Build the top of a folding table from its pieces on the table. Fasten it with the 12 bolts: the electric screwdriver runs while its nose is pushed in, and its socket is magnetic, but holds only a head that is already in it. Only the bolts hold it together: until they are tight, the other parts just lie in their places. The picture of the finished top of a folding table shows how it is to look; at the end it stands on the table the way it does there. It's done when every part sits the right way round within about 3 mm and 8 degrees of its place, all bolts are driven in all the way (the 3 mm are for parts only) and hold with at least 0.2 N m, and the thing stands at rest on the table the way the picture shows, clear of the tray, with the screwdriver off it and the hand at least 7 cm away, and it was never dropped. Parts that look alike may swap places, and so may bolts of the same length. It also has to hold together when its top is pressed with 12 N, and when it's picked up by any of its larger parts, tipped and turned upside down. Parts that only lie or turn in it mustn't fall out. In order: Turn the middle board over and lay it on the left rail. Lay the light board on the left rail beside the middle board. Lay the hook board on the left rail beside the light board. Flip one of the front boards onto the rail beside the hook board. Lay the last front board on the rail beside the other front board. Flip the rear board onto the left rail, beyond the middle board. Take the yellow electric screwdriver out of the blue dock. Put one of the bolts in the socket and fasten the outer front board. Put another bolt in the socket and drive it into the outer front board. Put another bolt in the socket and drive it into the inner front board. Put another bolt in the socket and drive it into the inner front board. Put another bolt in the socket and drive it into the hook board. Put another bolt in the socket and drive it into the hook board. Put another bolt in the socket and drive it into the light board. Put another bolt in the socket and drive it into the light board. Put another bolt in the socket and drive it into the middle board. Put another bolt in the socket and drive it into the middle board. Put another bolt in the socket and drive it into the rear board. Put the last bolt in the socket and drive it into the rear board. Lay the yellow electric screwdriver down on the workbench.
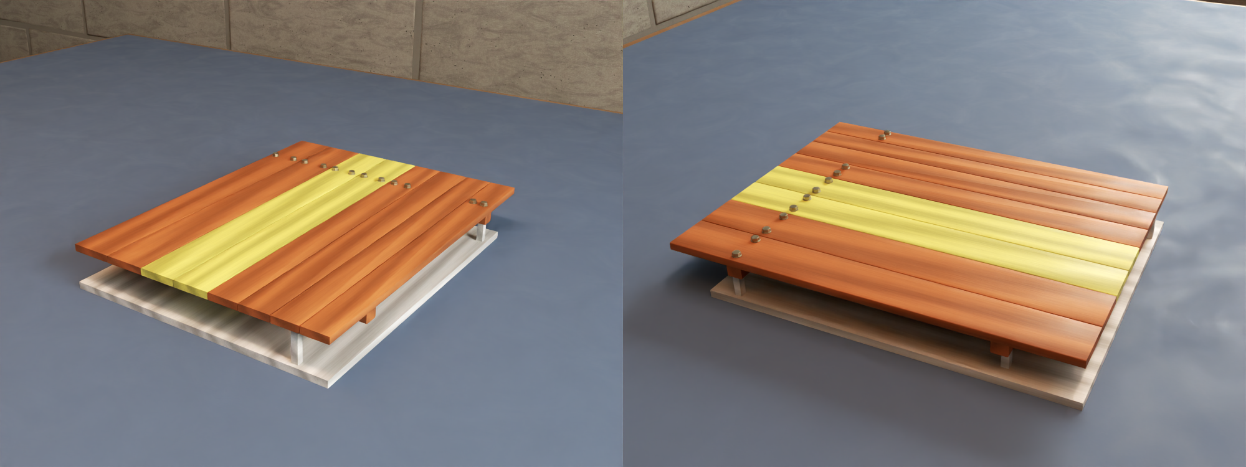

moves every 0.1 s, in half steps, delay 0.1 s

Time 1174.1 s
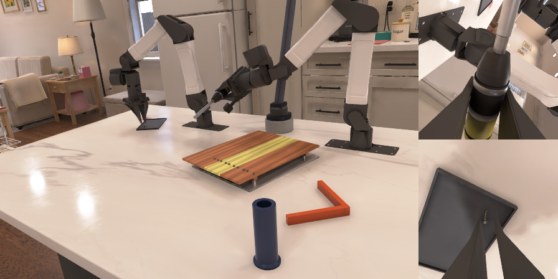C519 R425592604502600494420498440013 L502566552443533575447416497031

R500500497497400506500
R497500500497402506500
R500500500497400506500
R497500500499400507500
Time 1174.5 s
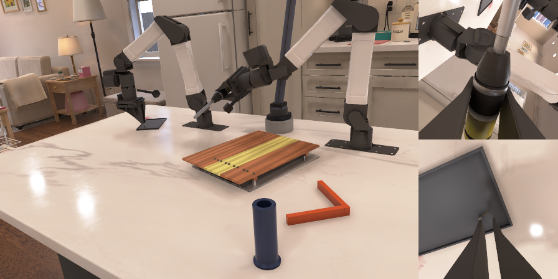C519 R425592604502600494478494403011 L502566551443533575447416497031

R497500500499400507503
R501498499497402506500
R503498500497400506497
R501498499499400507500
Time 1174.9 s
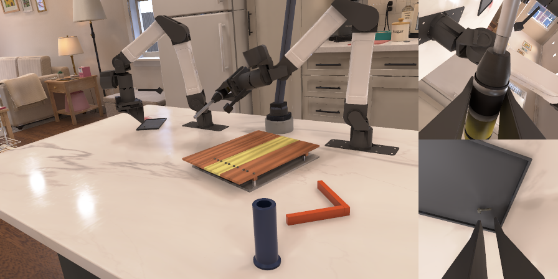C519 R425592605502600494546494411013 L502566552443533575447416497031

R503498497497400506500
R501500499497400506500
R500500500497400506500
R501500496497400506500
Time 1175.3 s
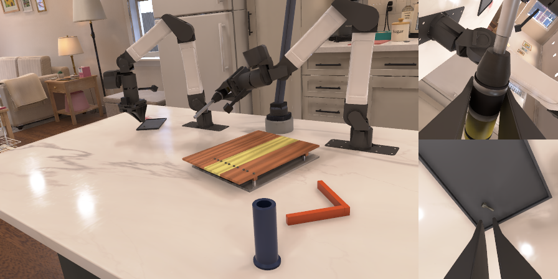C519 R425592605502600494592496461011 L502566552443533575447416497031

R500498497497410506503
R503498497497428506500
R503502500499452501497
R508512503
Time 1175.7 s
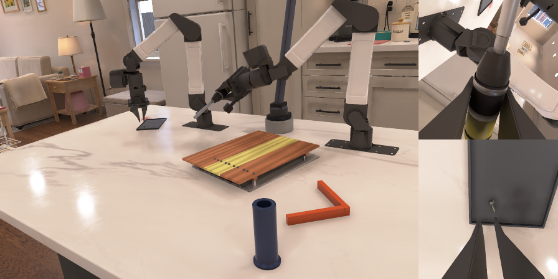C519 R425592605502600494599499517013 L502566551443533575447416497031

R508516506500494497500
R508516506501498496500
R504510504
hold
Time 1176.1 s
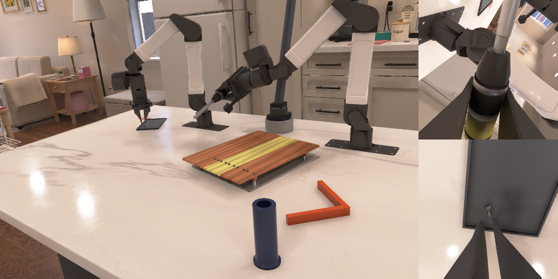C519 R426594605504600495597497523011 L502566552443534575446416497031

R503506503501500499503
R501504501
R500504503501500499497
hold
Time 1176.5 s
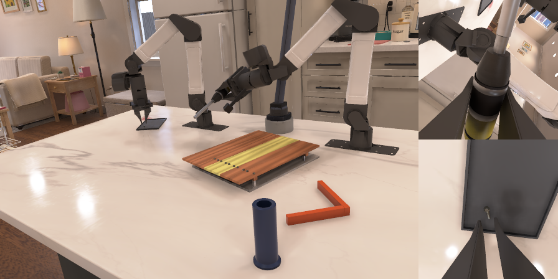C519 R426595605505600495597497523013 L502566552443534575447416497031

R500502503
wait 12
R501504501
R503510500500500500500
R503514500
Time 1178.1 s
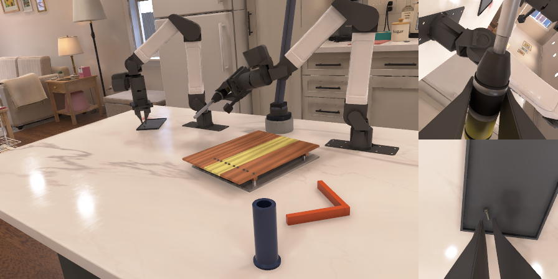C519 R426595605505600495597496523010 L502566552443534575446416497031

R501516499
R500516500
hold
hold
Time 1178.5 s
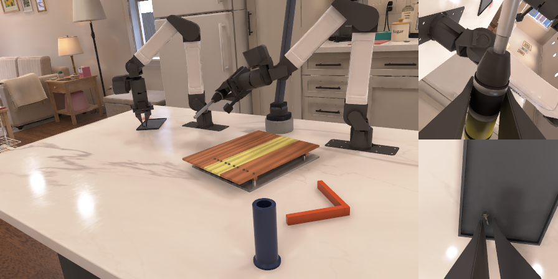C519 R426598605505600495597497523010 L502566552443534575446416497031

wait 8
R501506499
R500510497
R499510499
hold
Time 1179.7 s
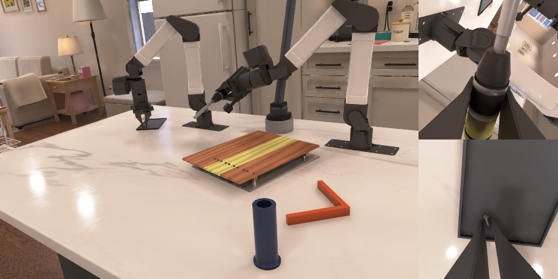C519 R426599605505600495597496523010 L502566552443534575446416497031

R500506500500500500497
hold
R503506497500500497497
hold
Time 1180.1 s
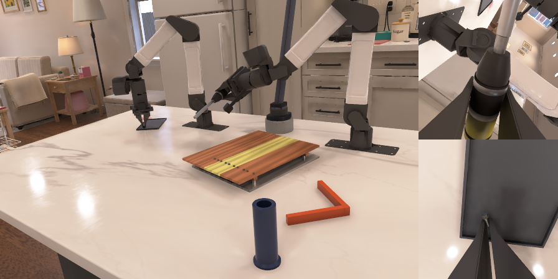C519 R426599605504600495597497523002 L502566552443534575446416497031

hold
hold
hold
R501506499500500500505
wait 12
R503504500
R503502500
R501498499
R500490497
R500480494
R497472489497504500500
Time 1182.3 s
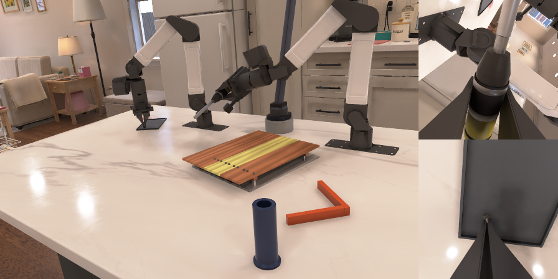C519 R427598605505600495597496523002 L502566552443534575446416497031

R496468476494510500500
R501466456490516499500
R507468436486522494500
R514470415482528490500
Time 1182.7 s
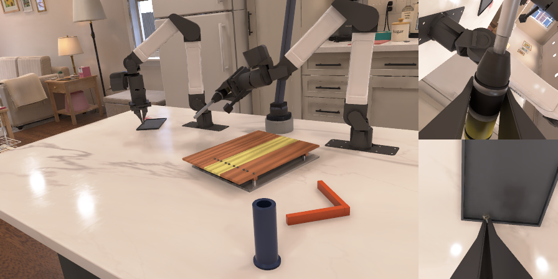C519 R426593600506599491598496517002 L502566552443534575446416497031

R520474398480532486500
R528480390479534479500
R537482387480536475500
R545482387483536469500
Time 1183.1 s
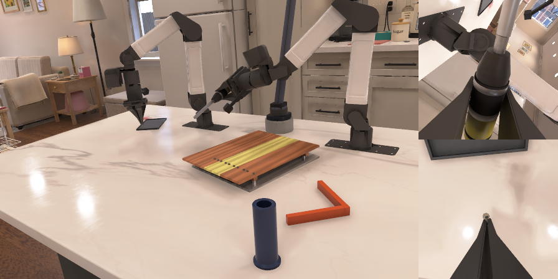C519 R430588582511597476599488497002 L502566552443534575446416497031

R552480388486534466500
R556480392490532465500
R562478395491530463500
R566478400496528459500
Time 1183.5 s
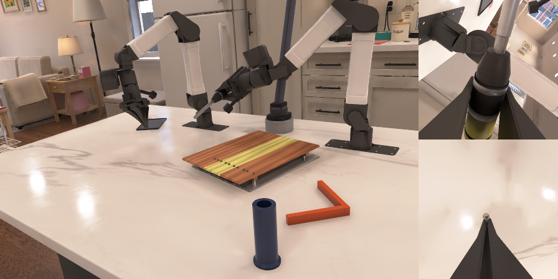C519 R439585560524590463591466477002 L502566552443534575446416497031

R571478404499528456500
R573480407501526453500
R578478411504524453500
R579480418508522452500
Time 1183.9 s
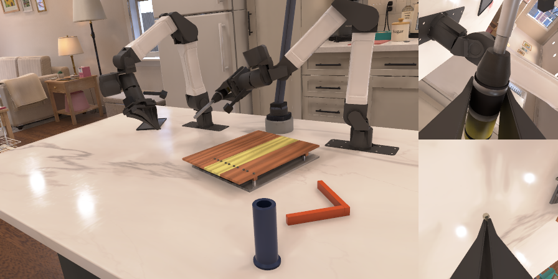C519 R453580541541580455572442462002 L502566552443534575446416497031

R579480426511520455500
R573482443511516460500
R565482458510512467500
R555484476508508475500
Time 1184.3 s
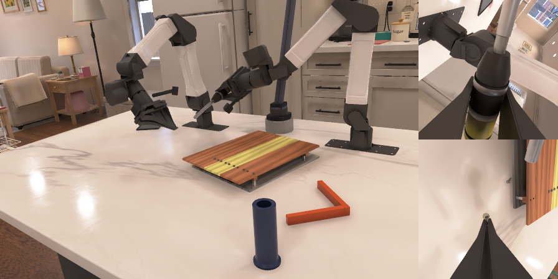C519 R468576527557568454545427449002 L502566552443534575446416497031

R542486489504506482500
R528490500501502490500
R517492503
R508494503
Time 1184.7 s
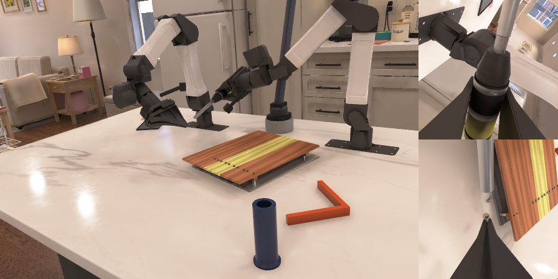C519 R477574524564562454533424444002 L502566551443534575446416497031

hold
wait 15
R503496500
R504494504
R506492508500500500500
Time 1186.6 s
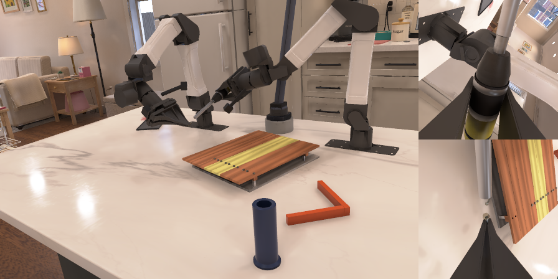C519 R478573524564562454533424444002 L502566551443534575446416497031

R508492511
R510492513
R510492513
R508492514
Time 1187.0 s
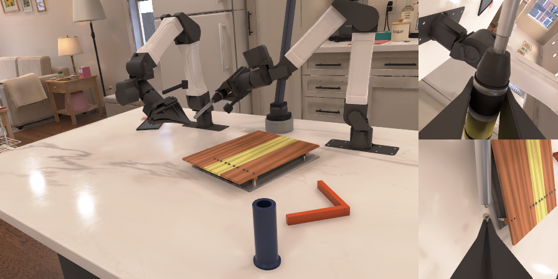C519 R479572526564562454533424444002 L502566552443534575446416497031

R507494513
R506496508
R503496506
hold
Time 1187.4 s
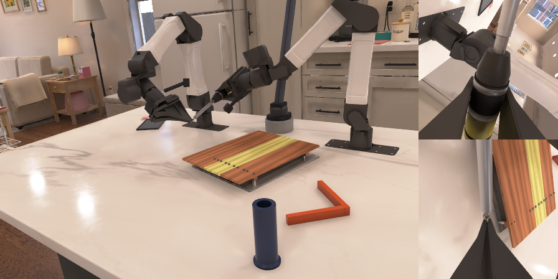C519 R480571527564562454534424445002 L502566551443534575446416497031

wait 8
R503498503
R504498504
R506496508
R507496510
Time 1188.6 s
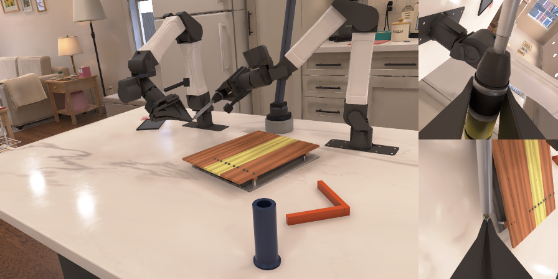C519 R480571528564562454534424445002 L502566552443534575446416497031

hold
R506496508503500497500 L482450501503500520500
R510494510504500496500 L480454497503498520500
R511490508503500494500 L482456501501498518500
R510488504 L482458501
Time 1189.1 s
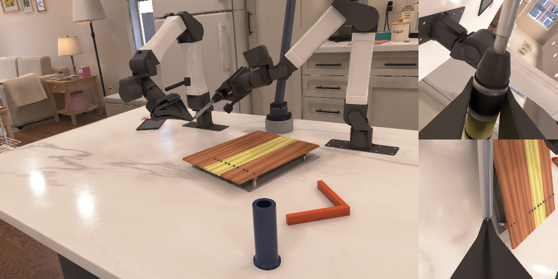C519 R481570529564562454534424445002 L501566551443534575446416497031

R511486503504500493500 L482460499503498517500
R511484503 L483462500504498516500
L482460499
R510488504 L479458496503496517500
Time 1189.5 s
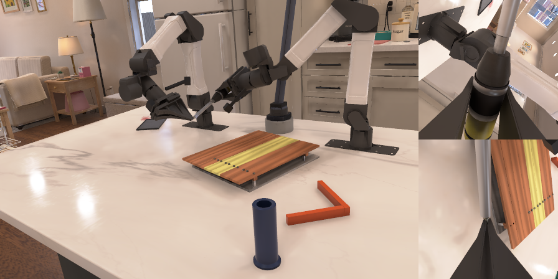C519 R481570529564562454533424444002 L501566551443534575447415497031

R510490504 L479458496
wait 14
R511490506504502493500 L479458496
R511490506508504492500 L477458494
R511492506513508490500 L476458493501496518500
R510492507514512489500
R511492508517514489500 L476458493
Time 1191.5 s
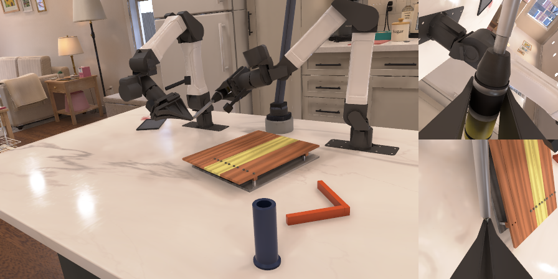C519 R481570529563563454531426441002 L501566551443534575447415497031

R514494511518512490500 L475458492500496517500
R514494511518508493500 L475456492497496514500
R513494513520502497500 L476454493493500510500
R514494514521496504500 L479452493490502507500
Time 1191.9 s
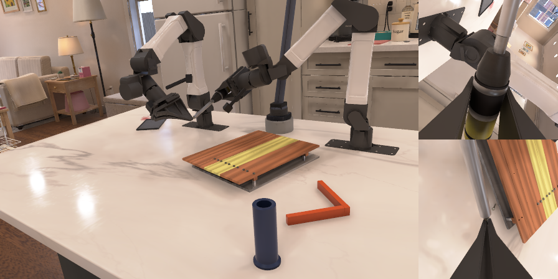C519 R481570529561566455525431432002 L501566551443535574446416499031

R514492511521492507500 L477450492489504508500
R514494511521490507500 L476450490487504507500
R514494511521490507500 L476450490486506508500
R514496514523490508500 L472450492486506508500
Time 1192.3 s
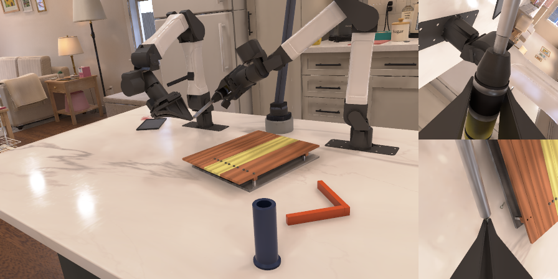C519 R481570529556575465533441427002 L502566551452547574439421509031

R514496514524490507500 L470450493487506510500
R514496514524490507500 L467450493487504510500
R513498513523490508500 L467450493487506510500
R513498513523490508500 L467452493489506508500
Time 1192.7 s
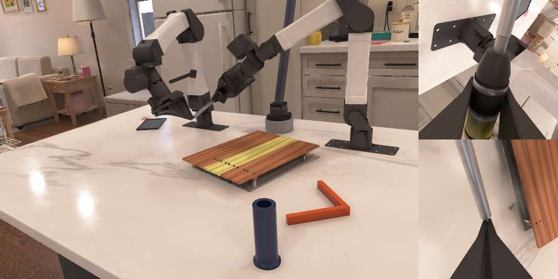C519 R481571530551583477543453423002 L504566551462559571432430521031

R511498514523490508500 L466454494489506508500
R511496514523490508500 L466456494487506510500
R510496516523490508500 L465458493487506510500
R513494516518494504500 L465458493492504514500
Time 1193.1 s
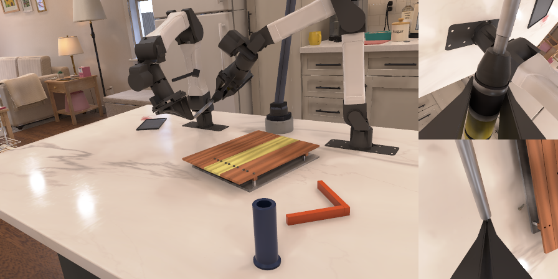C519 R481571530543589489552465422001 L505565550472569567427440532031

R513494518514498497500 L460460494
R516492518510500490500 L458462494500498525500
R517492520507502487500 L455462492503494528500
R518490518504502487500 L456462493504494530500
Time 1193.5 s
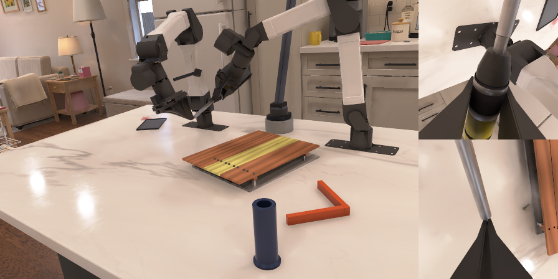C519 R481571530540591494555471422002 L505565550477572565426444536031

R521490518503504486500 L459462493504494530500
R517490511503502489500 L466460497504496527500
R511492506500502492500 L475458503506500523500
R504496501499502496500 L482458510507502518500
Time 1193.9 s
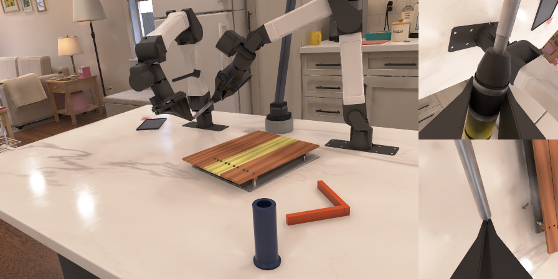C519 R481571530542590491553468422002 L504565550473569567427440533031

R500498494494500500500 L487460516510504516500
R496500490493500501500 L487460516511504514500
R493502487492500503500 L490460518
L490460521513504513500
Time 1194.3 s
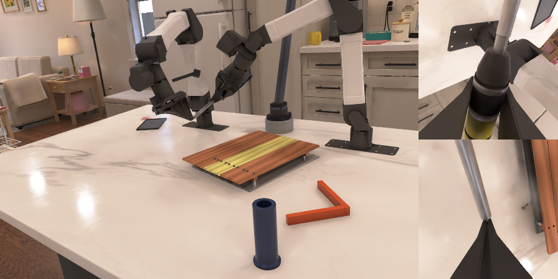C519 R481571530542590490553467422002 L505566551474569567427440533031

R493502487
hold
L492458520
hold
L490460521511506511500
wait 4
R494502489494500503500 L490460518510504513500
R497500492496500501514 L487460516
hold
hold
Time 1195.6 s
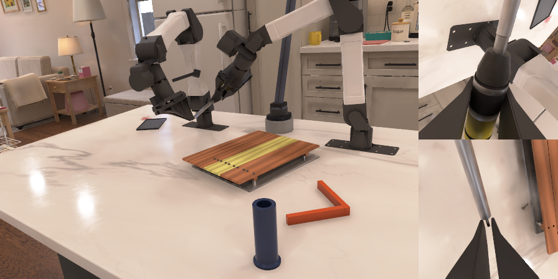C519 R481571530542590491553467422015 L505566551474569568427440532031

hold
hold
hold
hold
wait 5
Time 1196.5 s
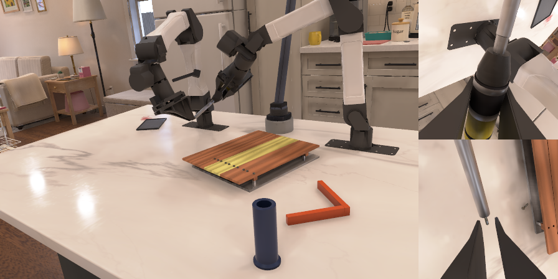C519 R481571530542590490553467422016 L505566551474569568427440533031

hold
hold
hold
hold
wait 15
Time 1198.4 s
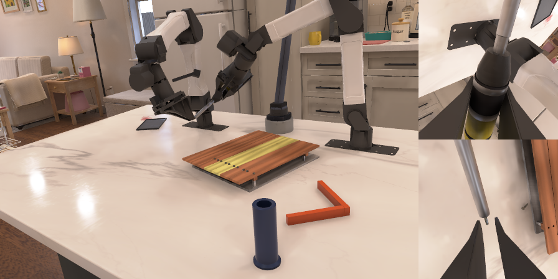C519 R481571530542590490553467422016 L505566551474569568427440533031

hold
hold
hold
hold
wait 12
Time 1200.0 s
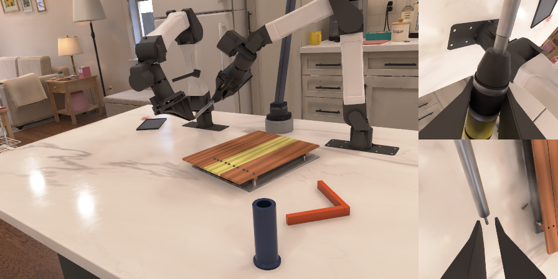C519 R481571530542590490553467422016 L505566551474569568427440533031

hold
hold
hold
hold
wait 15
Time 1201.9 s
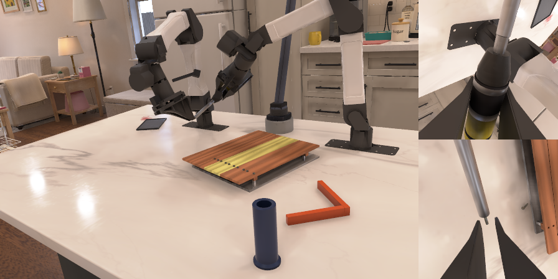C519 R481571530542590490553467422016 L505566551474569568427440533031

hold
hold
hold
hold
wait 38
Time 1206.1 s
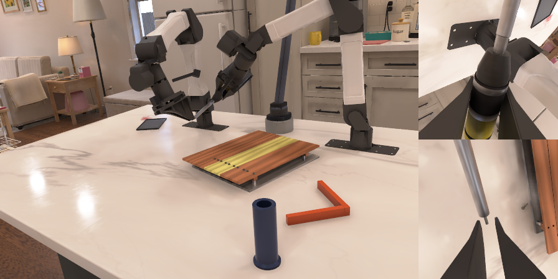C519 R481571530542590490553467422016 L505565551474569568427440533031

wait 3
L486460514
R494500492
R492498489 L487460516
R489494486497502500500 L490460518
R484494476500504500500 L487458516507498516500
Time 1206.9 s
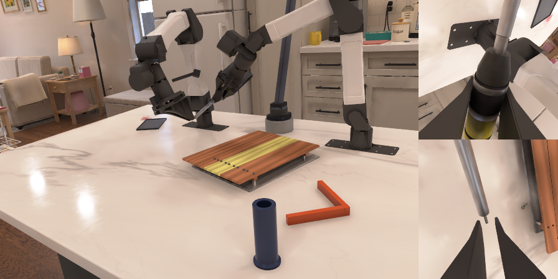C519 R480571530542590490553467422016 L506565551474569568427440532031

R484494465501506499500 L482458507506492517500
R489494446506510497500 L472458494503482517500
R491496432507516496495 L462460482501472518500
R501502414508522494500 L453458465501460521500
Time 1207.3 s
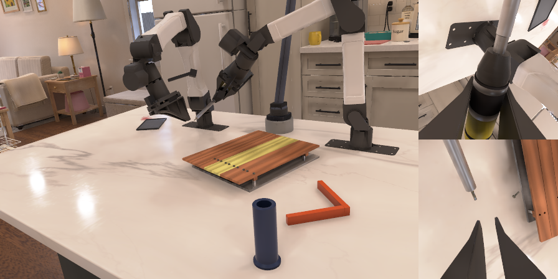C519 R478570523542590489549468419016 L505565551470569566424441527031

R511506401511526494500 L450456448503450525500
R520512392513526493500 L453450439506444525500
R525516390511528492500 L453444431507438527500
R532522391511528492500 L457440424511436528500
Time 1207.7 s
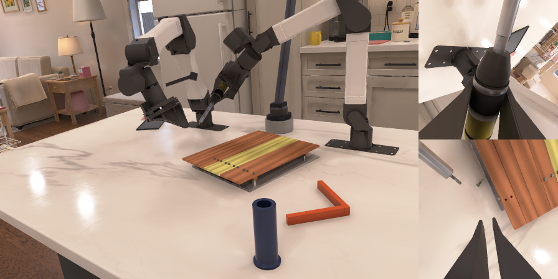C519 R479571504543590488534472410011 L500565540447568550422438502031

R537524395513528493503 L469438424514438531500
R537532401513526493500 L480434424517438534500
R537540412511524492496 L484430428518440535500
R534546429510520493500 L486430429521440538500
